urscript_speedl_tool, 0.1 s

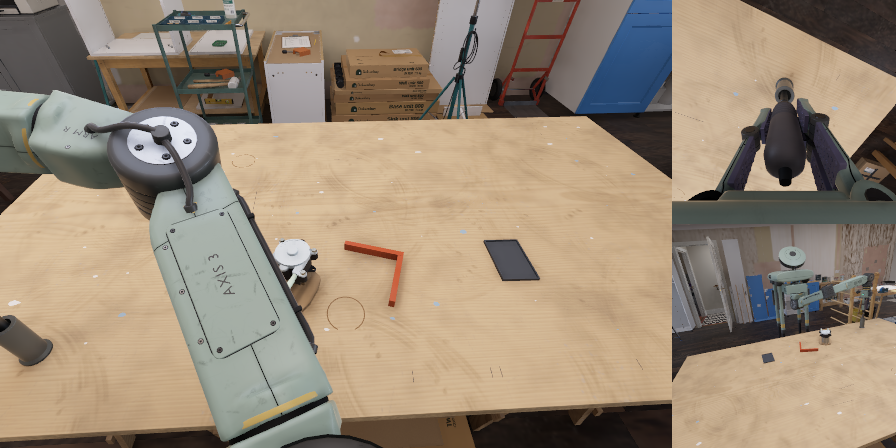R -521 367 268, 0 100 0, -91 0 -41, 31. Base. Camera 557, 0 68 73, 100 0 0

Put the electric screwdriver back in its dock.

speedl(in_tool([-0.003, -0.009, 0.125, 0.00, 0.00, 0.00]), a=5)
rq_move(223)
set_base([0.000, 0.000, 0.00])
